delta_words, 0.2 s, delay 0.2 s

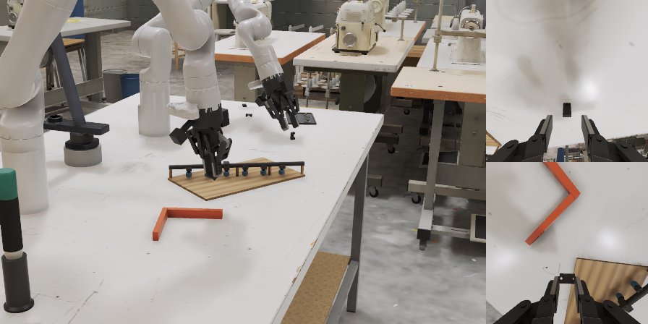R -63 469 1411, 12 99 11, -70 0 72, 22. L 149 512 1968, 36 87 -35, 70 0 71, 42. Camera 1326, 0 31 95, 100 -1 0

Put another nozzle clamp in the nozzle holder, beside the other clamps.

R left 14 up 2 away 44 tipnear 7 cw 9 tipleft 8 close 10 L right 0 tipaway 0
